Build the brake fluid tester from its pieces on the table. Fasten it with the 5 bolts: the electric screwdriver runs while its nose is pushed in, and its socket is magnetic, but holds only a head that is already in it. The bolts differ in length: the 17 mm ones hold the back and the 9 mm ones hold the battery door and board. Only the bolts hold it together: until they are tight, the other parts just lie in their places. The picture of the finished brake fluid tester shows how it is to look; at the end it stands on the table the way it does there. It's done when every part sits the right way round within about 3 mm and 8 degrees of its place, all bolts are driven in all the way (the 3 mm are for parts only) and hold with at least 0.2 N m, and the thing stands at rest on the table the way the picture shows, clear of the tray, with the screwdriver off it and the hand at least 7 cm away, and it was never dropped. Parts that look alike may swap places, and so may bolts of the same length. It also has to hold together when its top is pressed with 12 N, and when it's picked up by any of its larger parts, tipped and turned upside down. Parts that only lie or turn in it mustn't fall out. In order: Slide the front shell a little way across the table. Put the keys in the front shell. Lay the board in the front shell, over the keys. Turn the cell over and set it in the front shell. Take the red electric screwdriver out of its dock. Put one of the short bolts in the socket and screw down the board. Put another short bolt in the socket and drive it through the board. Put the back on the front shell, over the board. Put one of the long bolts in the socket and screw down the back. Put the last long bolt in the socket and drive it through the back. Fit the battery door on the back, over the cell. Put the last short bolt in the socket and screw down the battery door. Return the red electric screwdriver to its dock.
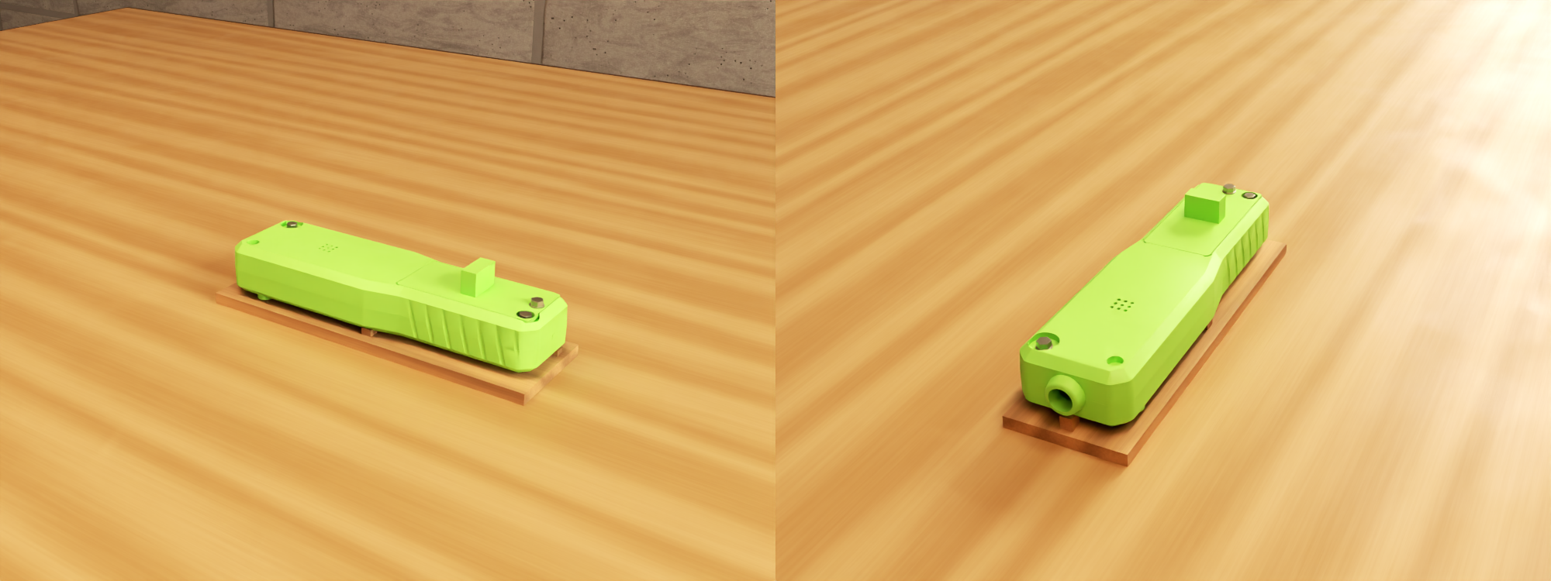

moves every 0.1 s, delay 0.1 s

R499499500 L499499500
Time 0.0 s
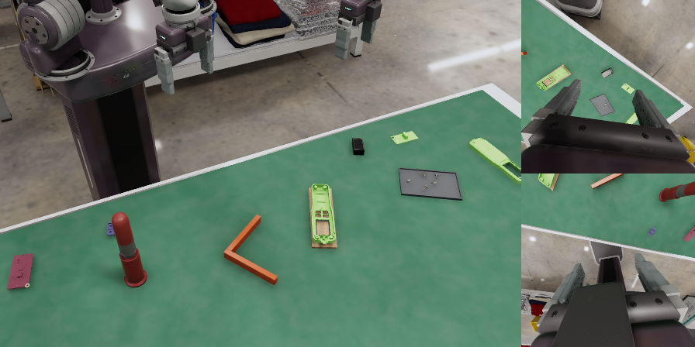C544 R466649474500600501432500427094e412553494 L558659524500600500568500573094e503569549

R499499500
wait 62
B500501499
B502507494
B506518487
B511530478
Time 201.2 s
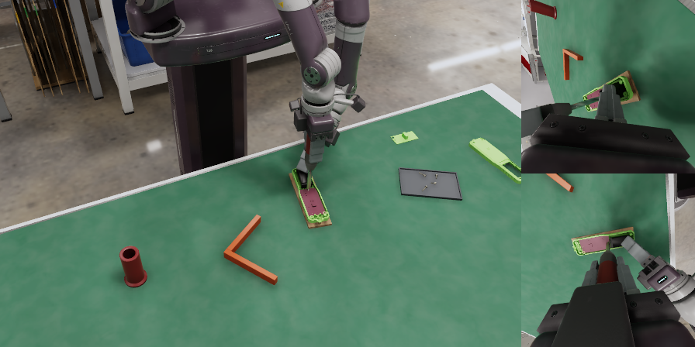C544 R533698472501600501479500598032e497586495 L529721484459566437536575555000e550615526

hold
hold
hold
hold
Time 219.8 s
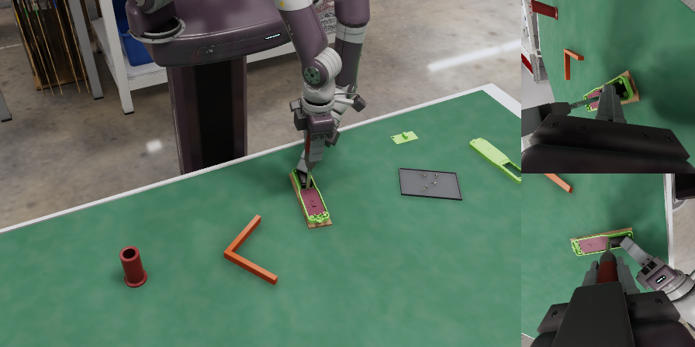C544 R533697473501600502478499598032e497585495 L529721483458565437536576554000e550615527

hold
R498499500
R498500499500500500500
R499500499
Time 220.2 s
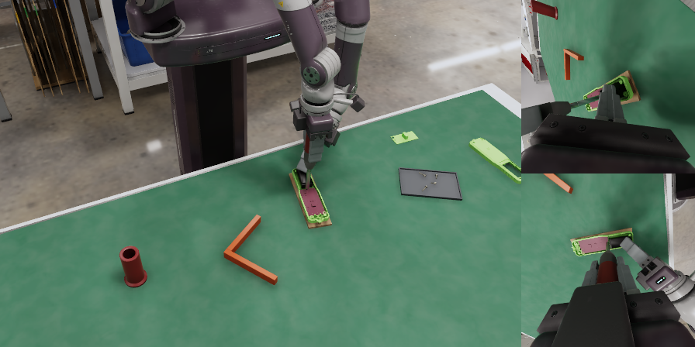C544 R533698473501600501478499598032e496585495 L529721483458565437536576554000e550615527

R500499499
R501499499
R501499500
R501500501
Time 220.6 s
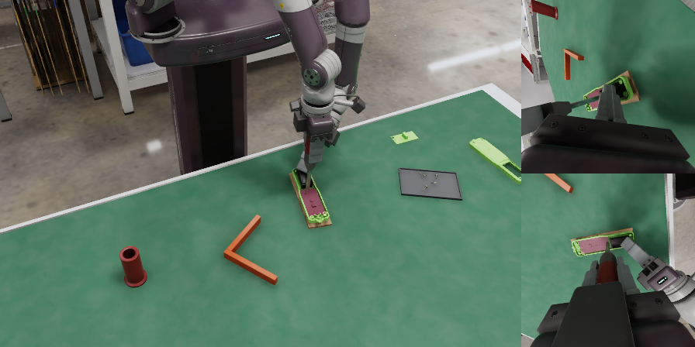C544 R533698472501600502478498598032e497586495 L529721483458565437536576554000e550615527

hold
R500500502
R499500502
hold
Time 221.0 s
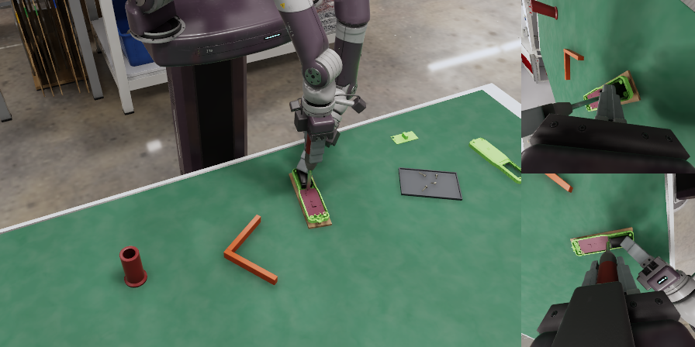C544 R533698473501600501479499598032e497586495 L529721483458565437536576554000e550615527

R498499501
R498499500
hold
hold
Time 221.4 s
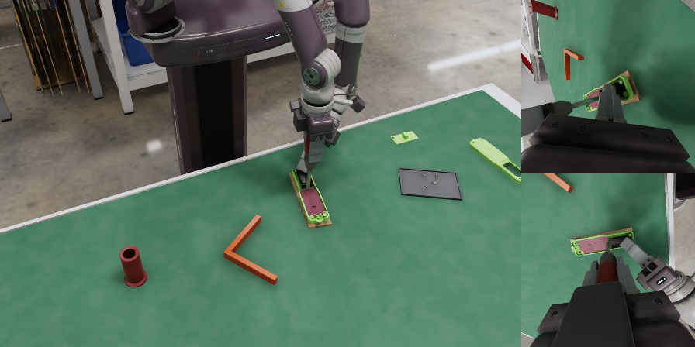C544 R533698473501600501478499598032e497586495 L529721483458565437536576554000e550615527

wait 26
R499499500
hold
R499500500
R499502501
R499503501
R499504501
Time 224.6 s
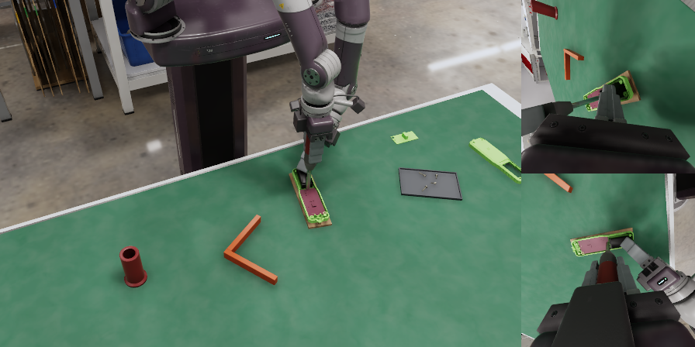C544 R533699473501600501479499598032e497586495 L529721483458565437536576554000e550615527

R499504500
R499504500
hold
hold
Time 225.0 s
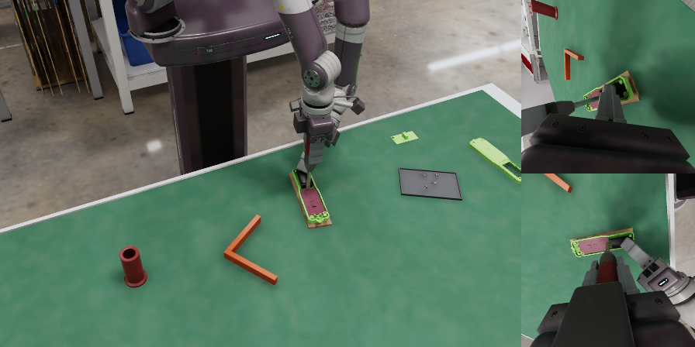C544 R533699472501600502478499598032e497587495 L529721483458565437536576554000e550615526

hold
R499503501
hold
hold
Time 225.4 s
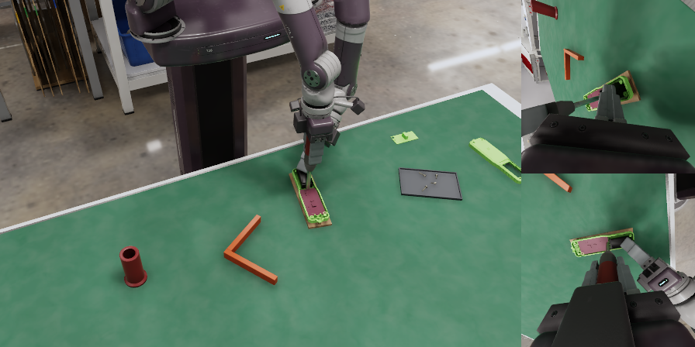C544 R533699472501600501479499598032e497587495 L529721483458565437536576554000e550615527

R499503500
R499504500
hold
hold
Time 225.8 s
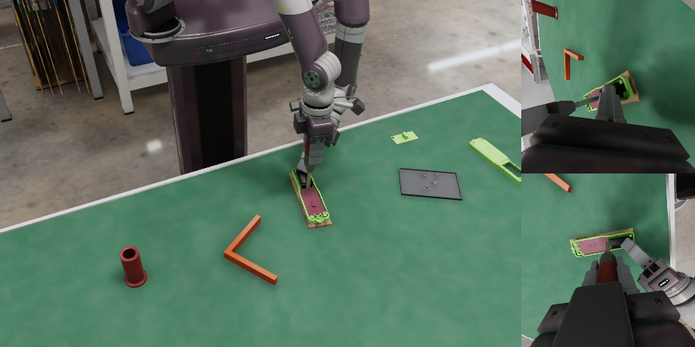C544 R533700472501600502478499598032e497587495 L529721483458565437536576554000e550615526

hold
hold
hold
hold
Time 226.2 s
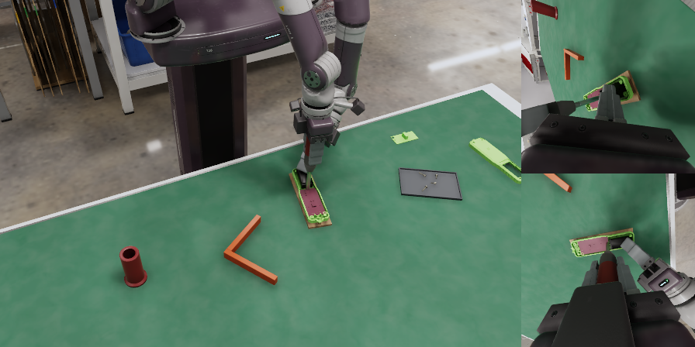C544 R533700472501600502478499598032e497587495 L529721483458565437536576554000e550615526

hold
hold
hold
R499503501
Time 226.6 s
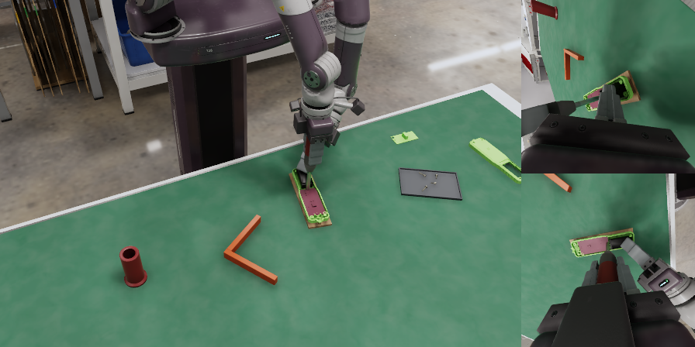C544 R533700472501600502478499598032e497587495 L529721483458565437536576554000e550615526

hold
R499503500
R499503500
hold
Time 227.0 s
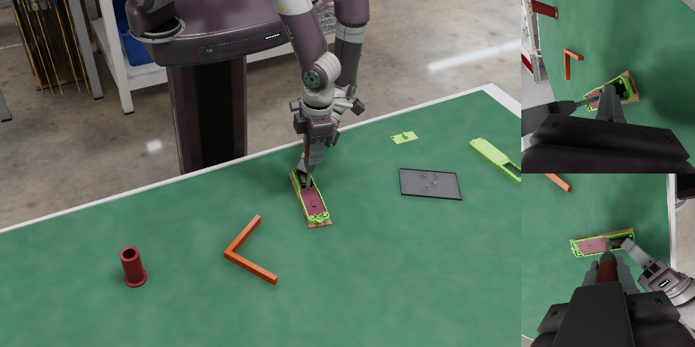C544 R533700472501600502478499598032e497587495 L529721483458565437536576554000e550615526

hold
R499503500
hold
hold
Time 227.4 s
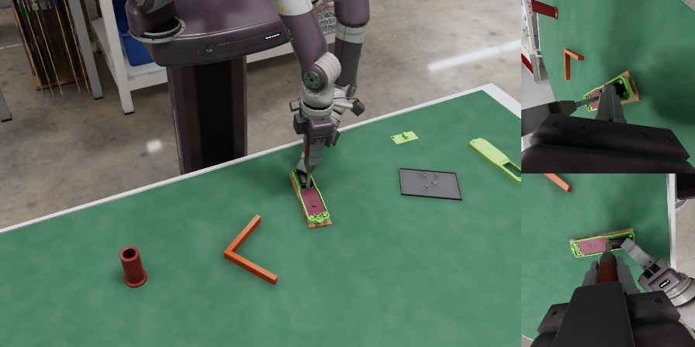C544 R533700472501600502478499598032e497587495 L529721483458565437536576554000e550615526

hold
R499503500
hold
hold
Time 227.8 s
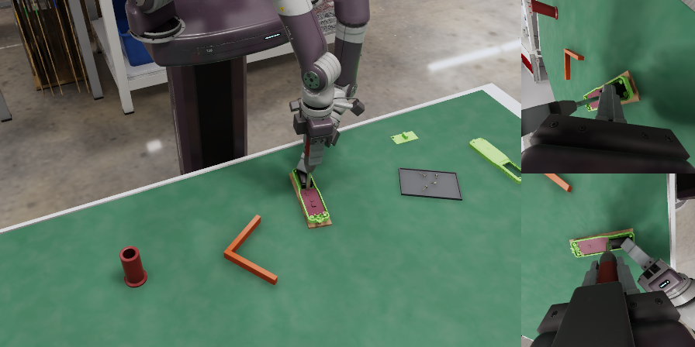C544 R533700472501600502478499598032e497587495 L529721483458565437536576554000e550615526

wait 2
R499502500
R499501500
R499498501
R499496501
R499492501
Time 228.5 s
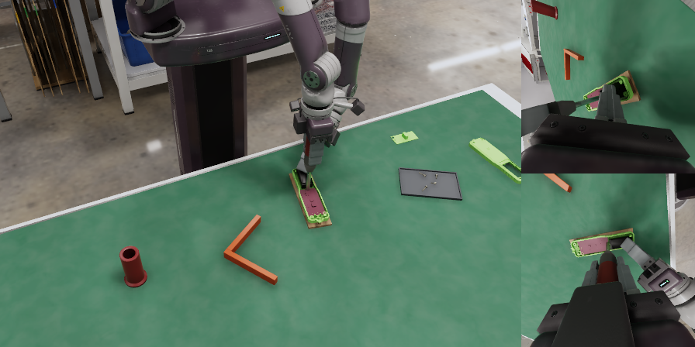C544 R533699472501600502478499598032e497587495 L529721483458565437536576554000e550615526

R499488500
R499483500 L499502501
R499480500 L499500501
R500481501 L499497501
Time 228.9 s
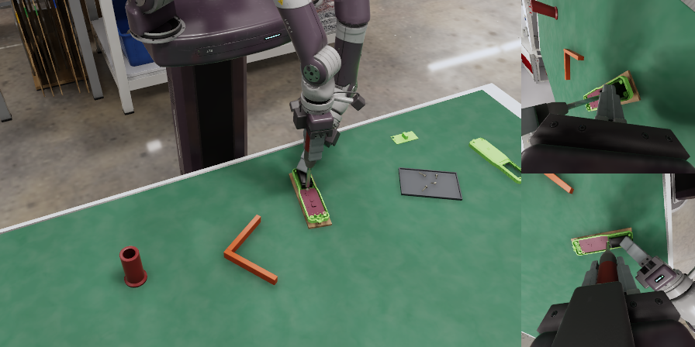C544 R533695472501600501478499598032e496584496 L529721483458565437536576554000e550615527

R500486501 L499494500
R499492501 L499489500
R499495501 L499484500
L499484501
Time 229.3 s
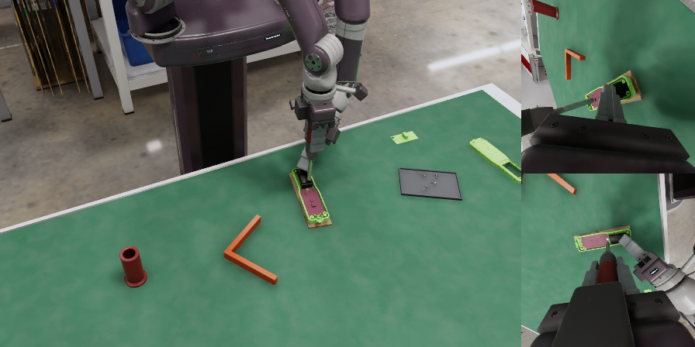C544 R533690472501600501478499598032e494580497 L529719483459566437536575555000e550612527

L499487501
L499492500
L499496500
hold
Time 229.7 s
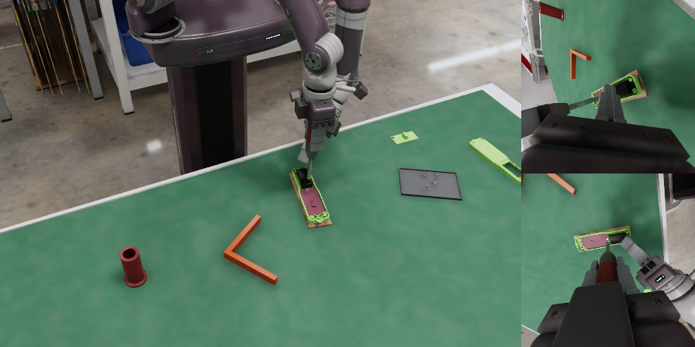C544 R533690473501600501478499598032e494580497 L529714483459566437536575555000e549607528

hold
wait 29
L499499501
L498497502499503499500
L497494503497506497514
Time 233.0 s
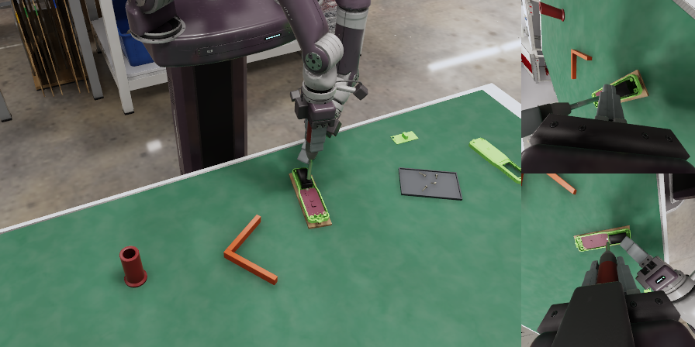C544 R533690473501600501478499598032e494580497 L529714483458566437536575555000e549607528

L497491503495511495509
L497489504494515493500
L497487504492520490500
L498487504490523489500
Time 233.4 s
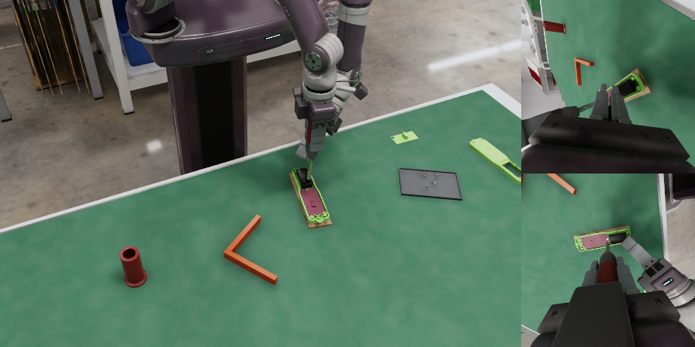C544 R533690473501600501478499598032e494580497 L528710485454565440549575544008e550604529

L501488504490525488500
L505491504490526488500
L508493504490526487500
L511495504490525487500
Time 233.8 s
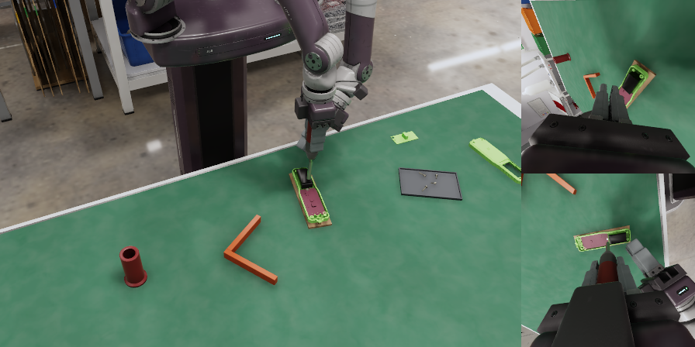C544 R533690473501600501478499598032e494580497 L529706486445566448571569512008e552601531

L513497503490525486500
L516498503490526486500
L520500503491526486500
L524502503491525486500
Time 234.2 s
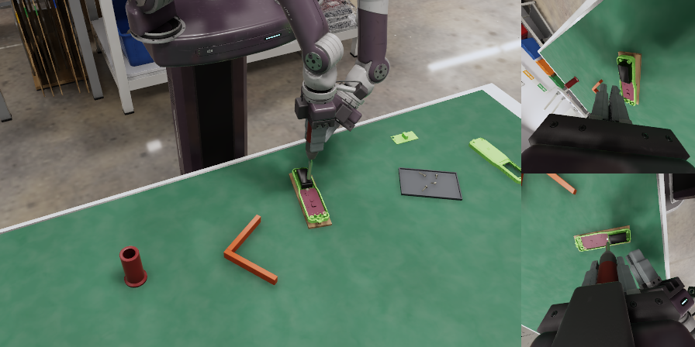C544 R533690473501600501478499598032e494580497 L535705487441570459581553473008e555599531

L526503503492525486500
L528504503492525486500
L532505503493525485500
L536506502493525485500
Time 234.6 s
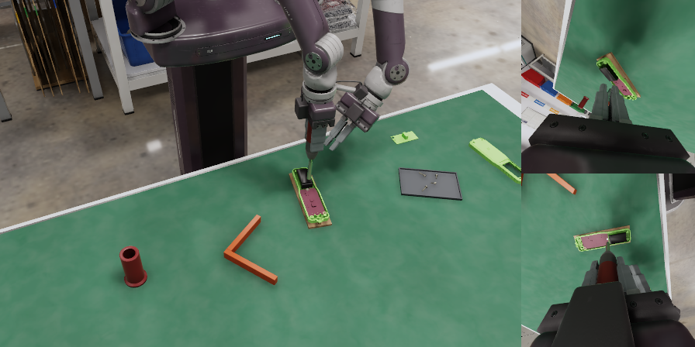C544 R533690473501600501478499598032e494580497 L546706489443577472572531439008e560600530

L538507501494525485500
L540508499495525485500
L542509498495525484500
L544509497496526484500
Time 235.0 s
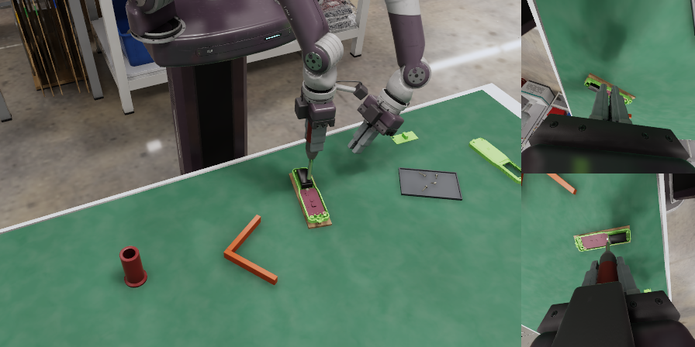C544 R533690473501600501478499598032e494580497 L562709489452586484549511414008e565603529

L547509497497525484500
L550509496497525485500e515512489
L552508494498524485500
L552508493499522485500e516514488
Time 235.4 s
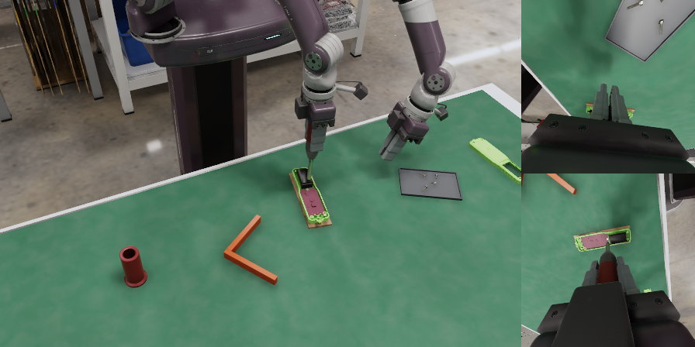C544 R533690473501600501478499598032e494580497 L583713487467594494515499401008e570608525

L549508493500520486500
L542507493500517488500e513516490
L531507494500513491500
L521507495500509494500
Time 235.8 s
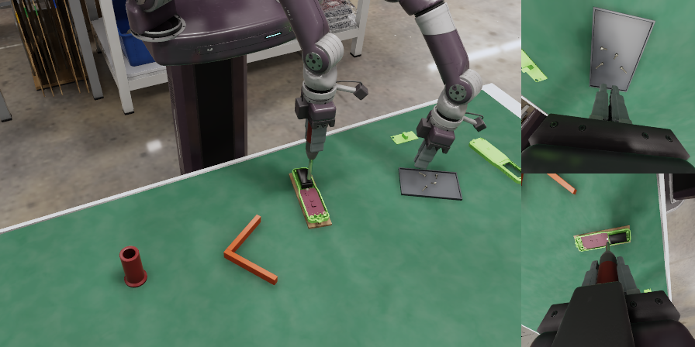C544 R533690473501600501478499598032e494579497 L604717484484599501484498401008e576614521

L511506497500505496500
L503504499
hold
L499499500500500499500
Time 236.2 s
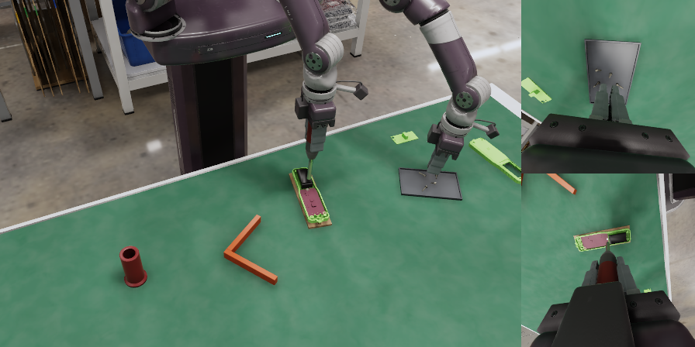C544 R533690473501600501478499598032e494579497 L610720483489599502475500403008e578619520

hold
hold
L498499500
hold
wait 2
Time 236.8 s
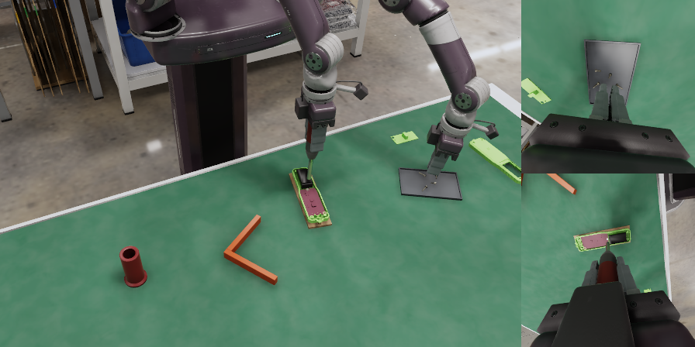C544 R533690473501600501478499598032e494579497 L610720483490599503475500403008e578619520

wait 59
L499497501
L499496501
L499495500500502501500e502496498
L498494500500503501500
L499495501500504501500
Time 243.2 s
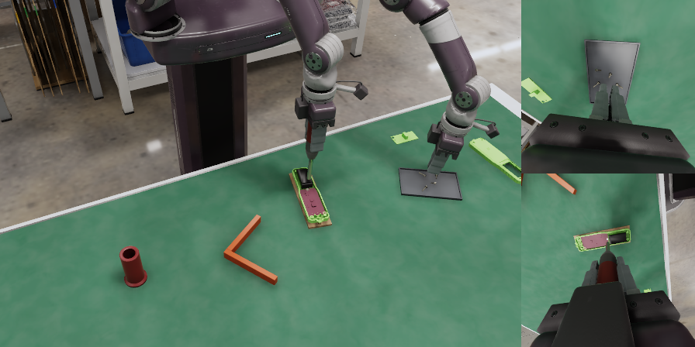C544 R533690473501600501478499598032e494579497 L610719483489599503474500403008e578618520

L498498502501505501500
L499499501501505501500e504501497
Re499503500 L498501501500504501500
L498502501500502501500
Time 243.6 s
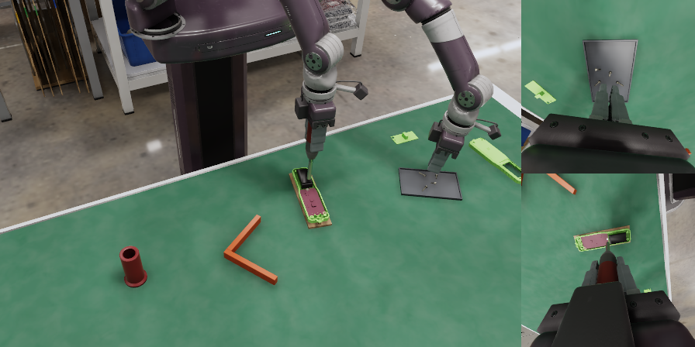C544 R533690473501600501478499598032e495579497 L610718483488599504468500405008e579617519

R498499501 L498503501500501501500e503502498
L499499500
hold
hold
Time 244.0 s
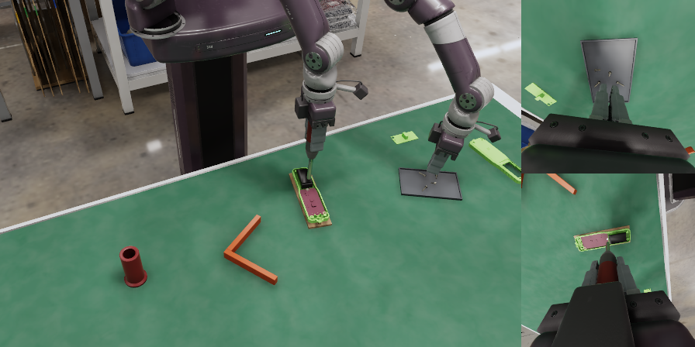C544 R533690473501600501478499598032e495579497 L610719483487599505466500406008e580617518

hold
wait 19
L499499500
L499503500
L499508501500499500500
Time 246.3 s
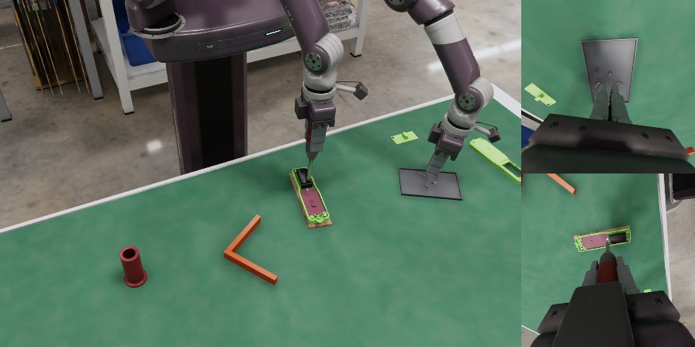C544 R533690473501600501478499598032e495579497 L610719483487599504466500406008e580617518

L498513501500497499500
L499516500500497499500
L498516500500498500500
L499513500
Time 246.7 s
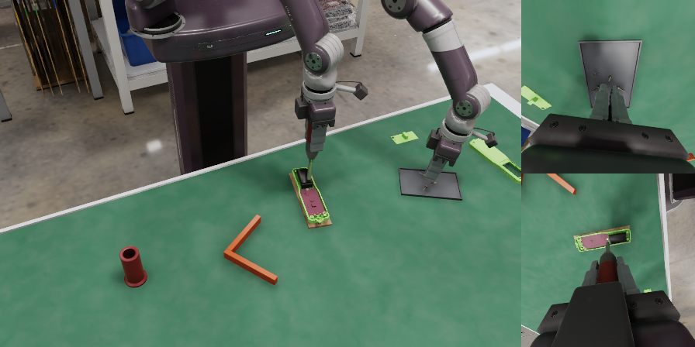C544 R533690473501600501478499598032e495579497 L610725483487599504469500405008e580622518

L499509500
L498506501
L498503501
hold
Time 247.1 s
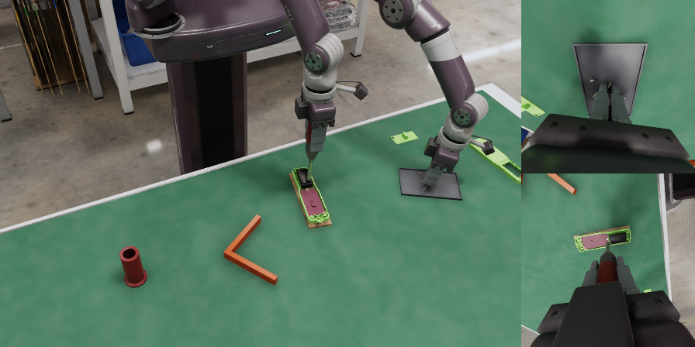C544 R533690473501600501478499598032e495579497 L610730483486599504469500405008e580627518

hold
hold
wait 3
L499501501500500500497
hold
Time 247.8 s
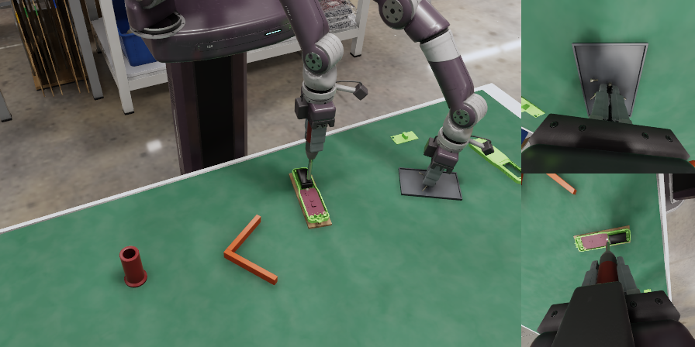C544 R533690473501600501478499598032e495579497 L610730483487599504469500405008e580627518

hold
hold
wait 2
L498501501500500500496
hold
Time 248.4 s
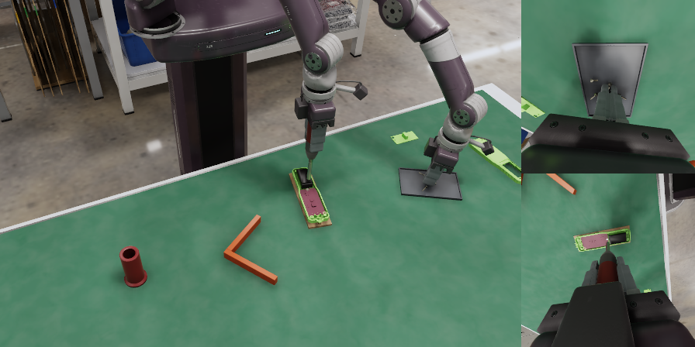C544 R533690473501600501478499598032e495579497 L610730483487599504469500405002e580627518

hold
L498501500500500500509
hold
hold
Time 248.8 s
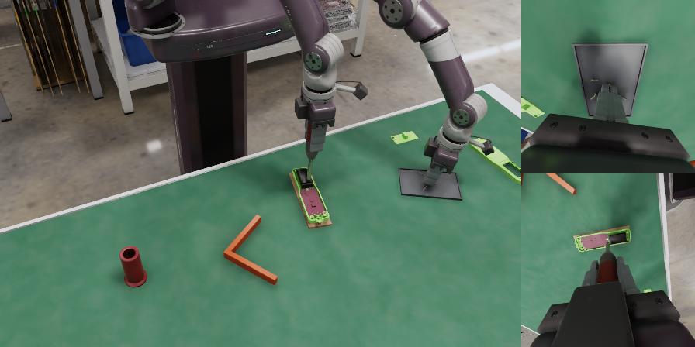C544 R533690473501600501478499598032e495579497 L610730483487599504469500405002e580627518

hold
hold
L498500501500500500504
L498499501
L498496501
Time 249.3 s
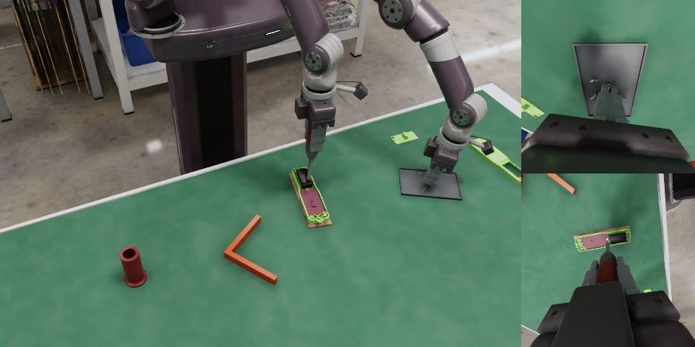C544 R533690473501600501478499598032e495579497 L610730483487599504469500405002e580627518

L498489501
L499480500
L499475500
L498473500
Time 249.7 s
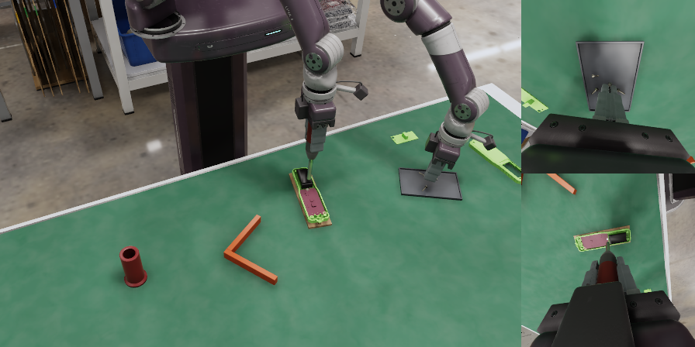C544 R533690473501600501478499598032e495579497 L610725482487599504469500405002e580623518

L498477501
L499483501
L500490501
hold
